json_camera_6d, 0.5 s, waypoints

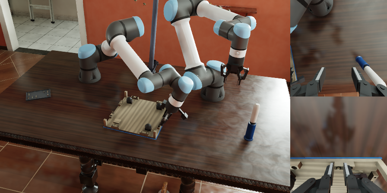R 99 132 1640, -36 70 62, -33 53 -78, 21. L 444 -80 1546, -1 83 56, 94 19 -27, 56. Camera 1075, 1 -83 -56
{"right": {"position": [0.099, 0.132, 1.640], "rotation": [0.873, 0.486, -0.046, -0.334, 0.526, -0.782], "gripper": 0.021}, "left": {"position": [0.444, -0.080, 1.546], "rotation": [0.334, -0.530, 0.779, 0.942, 0.195, -0.272], "gripper": 0.056}}

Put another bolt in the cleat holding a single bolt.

{"right": {"position": [0.099, 0.132, 1.640], "rotation": [0.872, 0.487, -0.045, -0.333, 0.524, -0.784], "gripper": 0.011}, "left": {"position": [0.444, -0.080, 1.546], "rotation": [0.333, -0.528, 0.781, 0.943, 0.196, -0.270], "gripper": 0.056}}
